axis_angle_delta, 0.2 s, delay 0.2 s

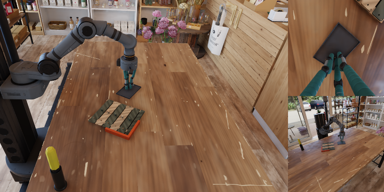R 642 52 17, 0 0 -100, -65 -76 0, 16. Base. Camera 624 -1090 802, 9 80 -60, 100 -6 6

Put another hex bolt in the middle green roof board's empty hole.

position: 0.0 -0.1 -0.2; rotation: 0.49 -0.71 0.51 0.1
base: 0.0 0.0 0.0
